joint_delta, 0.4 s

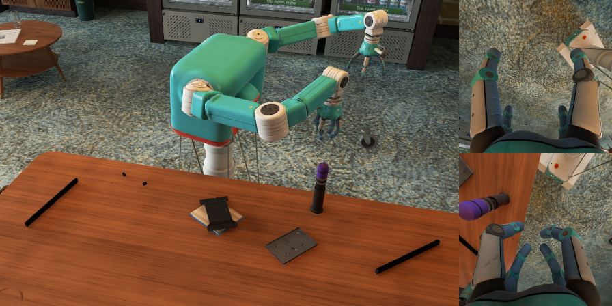R joints 93 39 -64 90 96 -100 -3, 473 -99 244, 0 0 -100, 29 96 0, 39, tips 0 -33 124, 19 0 121, 0 19 121, -19 0 121. L joints 83 65 -49 82 -87 112 -53, 512 351 302, 0 0 -100, 1 -100 0, 126, tips 0 73 123, 73 0 123, 0 -73 123, -73 0 123. Torso joints 389. Base. Camera 736 -1515 1156, -33 74 -58, 91 42 1

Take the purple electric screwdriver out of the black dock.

R505550474512520520640537t500486500i528500503m500528503r472500503 L501502496502502497500500 B500500500
